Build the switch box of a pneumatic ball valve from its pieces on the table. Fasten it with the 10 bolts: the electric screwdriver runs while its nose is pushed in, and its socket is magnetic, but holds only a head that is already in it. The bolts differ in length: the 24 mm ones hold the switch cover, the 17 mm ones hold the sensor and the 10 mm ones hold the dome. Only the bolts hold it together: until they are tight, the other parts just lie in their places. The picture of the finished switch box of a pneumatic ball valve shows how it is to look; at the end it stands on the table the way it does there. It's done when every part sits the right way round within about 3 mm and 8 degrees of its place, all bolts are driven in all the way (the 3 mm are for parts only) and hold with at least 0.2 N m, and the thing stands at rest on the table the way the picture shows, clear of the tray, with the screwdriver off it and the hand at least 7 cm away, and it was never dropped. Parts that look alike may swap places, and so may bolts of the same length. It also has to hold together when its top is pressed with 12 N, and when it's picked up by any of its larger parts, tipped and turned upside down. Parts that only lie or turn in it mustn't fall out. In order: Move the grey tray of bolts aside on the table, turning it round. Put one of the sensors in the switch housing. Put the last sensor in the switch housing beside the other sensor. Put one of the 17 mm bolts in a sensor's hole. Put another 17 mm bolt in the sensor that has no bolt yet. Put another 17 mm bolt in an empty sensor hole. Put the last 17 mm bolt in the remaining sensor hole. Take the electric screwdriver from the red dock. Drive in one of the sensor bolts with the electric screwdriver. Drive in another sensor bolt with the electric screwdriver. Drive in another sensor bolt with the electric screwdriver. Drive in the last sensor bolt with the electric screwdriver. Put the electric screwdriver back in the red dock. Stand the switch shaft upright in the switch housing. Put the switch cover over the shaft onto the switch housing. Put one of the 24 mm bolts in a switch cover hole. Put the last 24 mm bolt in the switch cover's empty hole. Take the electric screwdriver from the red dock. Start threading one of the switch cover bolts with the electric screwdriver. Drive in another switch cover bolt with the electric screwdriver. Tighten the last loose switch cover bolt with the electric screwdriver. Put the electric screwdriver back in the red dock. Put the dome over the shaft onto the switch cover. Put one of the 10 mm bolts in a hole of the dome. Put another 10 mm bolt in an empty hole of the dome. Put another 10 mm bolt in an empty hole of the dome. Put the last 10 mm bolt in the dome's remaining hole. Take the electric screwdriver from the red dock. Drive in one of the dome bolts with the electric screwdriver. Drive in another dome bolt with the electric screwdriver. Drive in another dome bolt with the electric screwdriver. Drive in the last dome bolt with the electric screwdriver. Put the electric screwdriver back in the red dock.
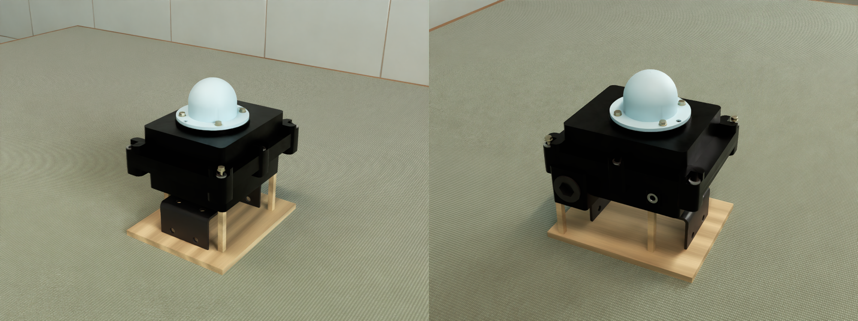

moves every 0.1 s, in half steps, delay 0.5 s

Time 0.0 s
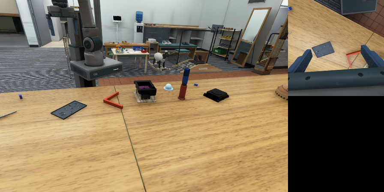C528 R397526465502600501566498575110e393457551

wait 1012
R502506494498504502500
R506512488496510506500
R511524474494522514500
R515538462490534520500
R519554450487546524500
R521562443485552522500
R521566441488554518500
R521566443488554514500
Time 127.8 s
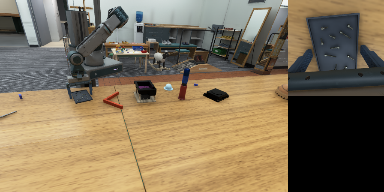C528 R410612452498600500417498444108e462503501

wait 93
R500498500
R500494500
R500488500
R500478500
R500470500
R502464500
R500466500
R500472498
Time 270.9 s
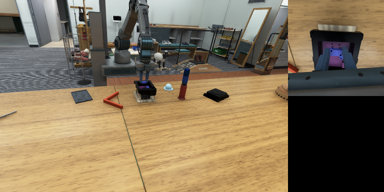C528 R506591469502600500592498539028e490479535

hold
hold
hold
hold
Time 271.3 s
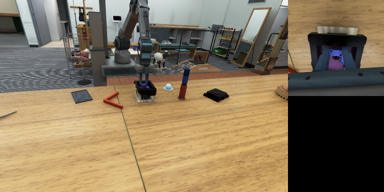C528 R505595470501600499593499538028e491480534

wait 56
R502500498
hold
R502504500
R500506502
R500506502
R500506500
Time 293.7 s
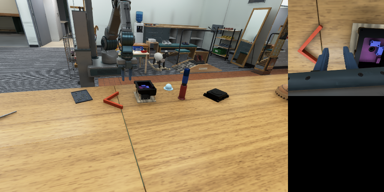C528 R479584461501600500593499538032e463476530

R404516496528510507500
R404516498528510507504
R402516498528510505500
R402516496528510507500
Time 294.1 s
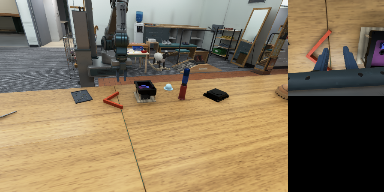C528 R468586460499599512594497534032e460479524

R402518492528510507500
R404520492528510507500
R404524494528510507500
R404526496528510507500
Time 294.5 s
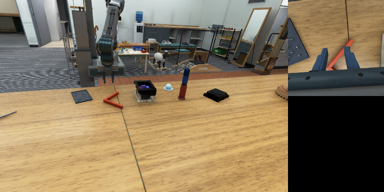C528 R445590459497594533597495525036e455486514

R406528496528510507500
R408528494526510505500
R420528494522508505500
R434528494518506504500
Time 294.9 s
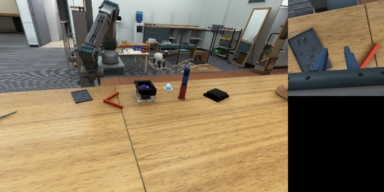C528 R428593457495587549598495518036e447498501

R454522497514504504500
R470516499508502502500
R486508500
R496502500502500500500
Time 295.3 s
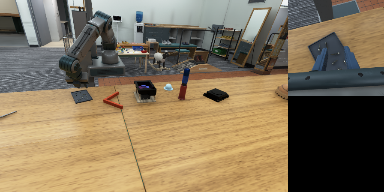C528 R410599456496576565599496510036e437513491

R500500500
hold
hold
hold
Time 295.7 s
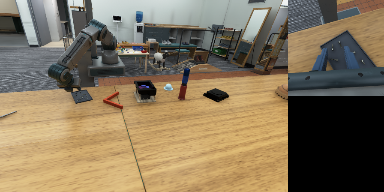C528 R403602455496572570600497508036e432521488

hold
hold
hold
hold
hold
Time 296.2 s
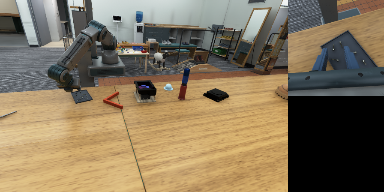C528 R403602455496571570600497508036e432522487

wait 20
R500500500500500500497
R498502502500500500507
R496506504500500500504
R494510506
R494512508498502500494
R494514510
R494512510500502500494
R494510506
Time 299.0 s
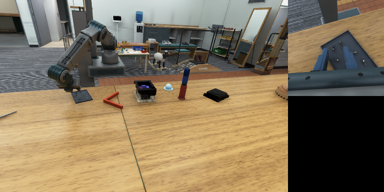C528 R403603456496571570600497508027e432522487

R496508504
hold
hold
hold
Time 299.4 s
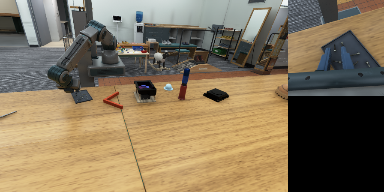C528 R401606457497572570600497507015e432522487

R500498500500500500503
hold
R500500500500500500495
hold
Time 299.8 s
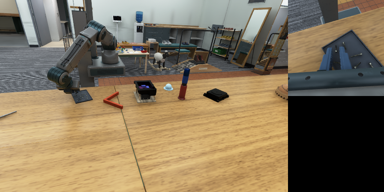C528 R401607458497571570600497507015e431522487

R500500502
R500500504
R500502506
R500506506
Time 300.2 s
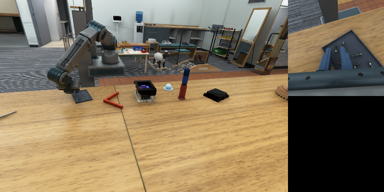C528 R401607458497571570600497507013e431522487

R500508506
R500508508
R500506508
R500506506
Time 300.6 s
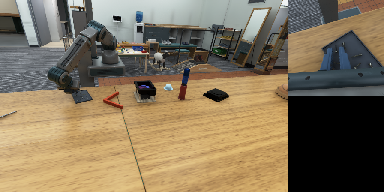C528 R401607458497571570600497507013e432522487

R500506504
R500508502
R500506502
R500504500
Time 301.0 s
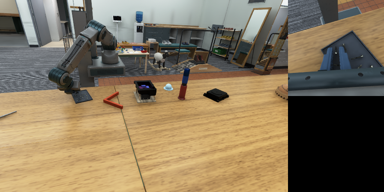C528 R401608460497571570600497507013e432522488

R500500500
hold
hold
hold
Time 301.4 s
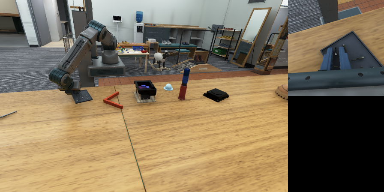C528 R401609460497571570600497507013e432522487

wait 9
R500500500500500500495
hold
R500500500500500500497
R500500500500500500497
hold
hold
hold
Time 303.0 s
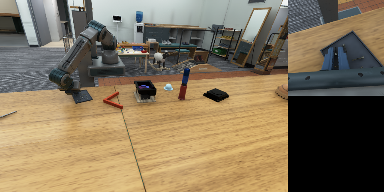C528 R401609460497571570600497507007e432522487

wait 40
R500498498
R500494496
R504486492498498498500
R510476490496498496500
R524462491494496492500
R538450493492492486500
R558444497489488478500
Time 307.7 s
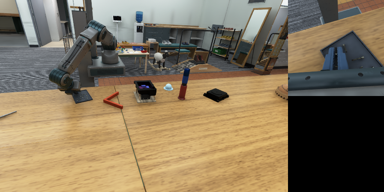C528 R401609460497571570600497507006e432522487

R572444502485488470500
R582448506481486466500
R586454506479484463500
R590460508477482463500
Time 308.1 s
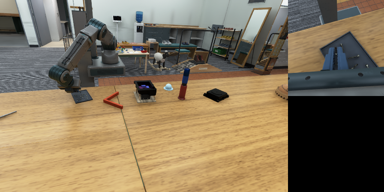C528 R405602458499574567599492510006e433516490

R592466508475482463500
R594470508473482463500
R592474506473482465500
R592476504471480467500
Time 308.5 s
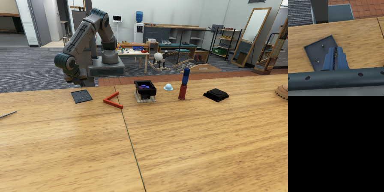C528 R421591459510581558593472523006e436500498

R592478506471480467500
R594482508469480467500
R592486508469480469500
R592490506467480471500
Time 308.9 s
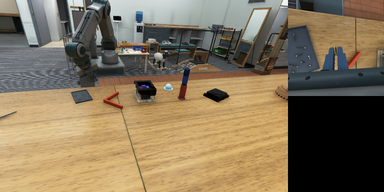C528 R437586461523586546582457539006e437488508

R592492506465480471500
R592496506465480473500
R594500504463478477500
R596504504462478479500
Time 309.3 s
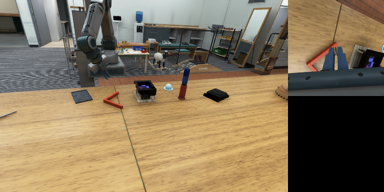C528 R455582463537587532564451559006e437480516

R596506506460478481500
R594508506460478483500
R594512506460478487500
R586516504464480491500
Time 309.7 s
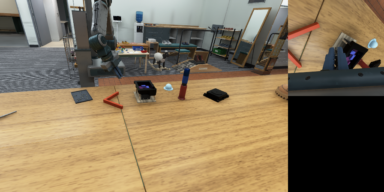C528 R474581464550585517545458579006e437476521

R574518504468482495500
R554516503474486497500
R536514503482492498500
R516508500
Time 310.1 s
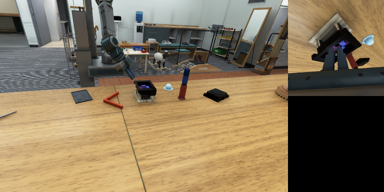C528 R493583465559581503526477594006e438475523

hold
R500500500
hold
hold
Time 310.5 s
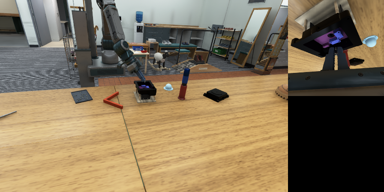C528 R507587466561579494514497599006e439477520

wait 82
R502502500500498500500
R504504502
R506506506
R506506508
R506506508
R506508506
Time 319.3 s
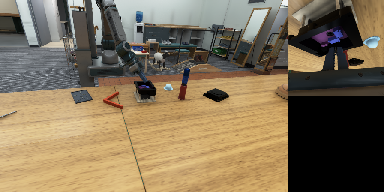C528 R508587466562578493514499599006e439477520

R504510504
R502512502502500500500
R502512500
R502510500
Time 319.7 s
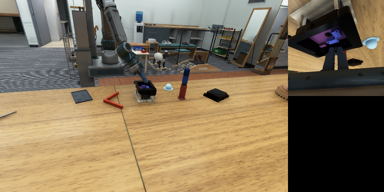C528 R509588467562578493513499599006e440478519

R500508500
R500508500
hold
R502506502
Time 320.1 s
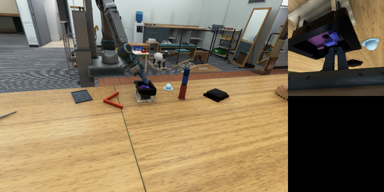C528 R510591468562578494513498599006e440479517

R500504502
R500506500
hold
R502502500
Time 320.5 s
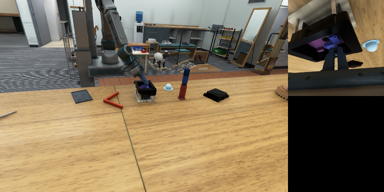C528 R510592468562578494513498599006e440480516

hold
hold
hold
hold
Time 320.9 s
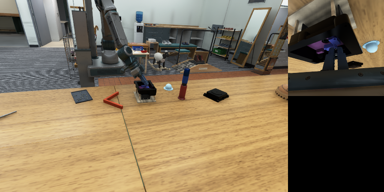C528 R510594468562578494513498599006e439481516

hold
hold
hold
hold
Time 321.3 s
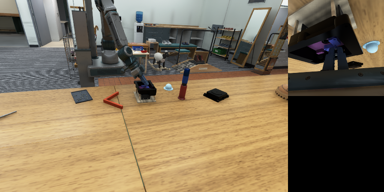C528 R510594468562578494513498599006e440481515

hold
hold
hold
R500500500500500500505
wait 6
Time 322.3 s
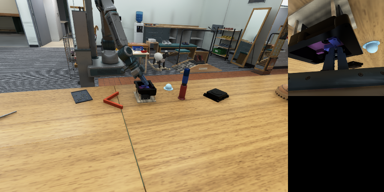C528 R510594468562578494513498599011e440481515

hold
hold
hold
hold
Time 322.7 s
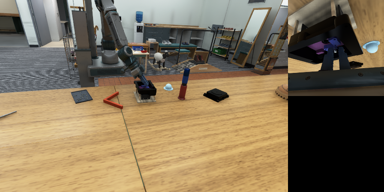C528 R510594468562578494513498599011e440481515

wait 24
R498498500
R496494502
R494486502
R494478500
R484472498506506500500
R472470495512514502500
R450472491522524507500
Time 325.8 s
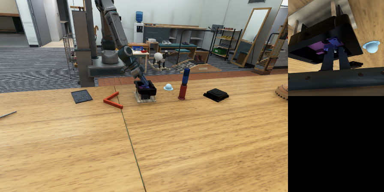C528 R510593468562578494513498599011e439480516

R434476488532532509500
R420484484538540511500
R414492484542544513500
R412500482544546513500
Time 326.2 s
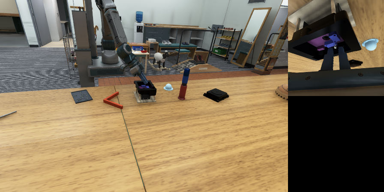C528 R507588468561579494517494598011e440477520

R412504482546546513500
R410506482544546513500
R410508482544546513500
R410510482544548513500
